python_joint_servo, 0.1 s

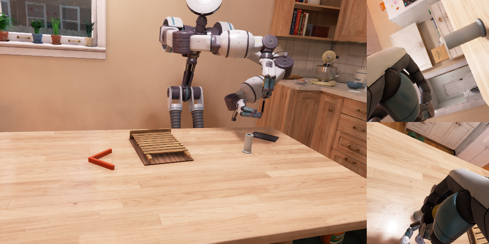R joints 108 9 -86 82 56 -98 94, 779 139 288, -13 2 -99, 90 -42 -13, 21, tips 22 39 152, 33 79 154, 9 81 154. L joints 93 35 -113 106 -32 -86 37, 781 134 166, 77 64 -7, -64 75 -18, 0, tips 24 -50 133, 28 -65 135, 9 -54 82. Torso joints 488. Base. Camera 2050 -702 539, -91 30 -29, 29 96 8
right.servo_j([1.886, 0.151, -1.503, 1.433, 0.983, -1.717, 1.647])
right.gripper.move(0.021)
right.move_thumb(0.022, 0.039, 0.152)
right.move_index(0.033, 0.079, 0.154)
right.move_middle(0.009, 0.081, 0.154)
left.servo_j([1.627, 0.619, -1.966, 1.858, -0.559, -1.494, 0.651])
left.gripper.move(0.000)
left.move_thumb(0.024, -0.050, 0.133)
left.move_index(0.028, -0.065, 0.135)
left.move_middle(0.009, -0.054, 0.082)
torso.move(0.488)
base.move(0.000, 0.000, 0.000)

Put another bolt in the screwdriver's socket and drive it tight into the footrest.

right.servo_j([1.875, 0.127, -1.495, 1.402, 0.986, -1.781, 1.743])
right.gripper.move(0.006)
right.move_thumb(0.023, 0.062, 0.144)
right.move_index(0.032, 0.073, 0.153)
right.move_middle(0.009, 0.067, 0.148)
left.servo_j([1.628, 0.619, -1.966, 1.859, -0.560, -1.495, 0.651])
left.move_thumb(0.025, -0.053, 0.132)
left.move_index(0.029, -0.063, 0.133)
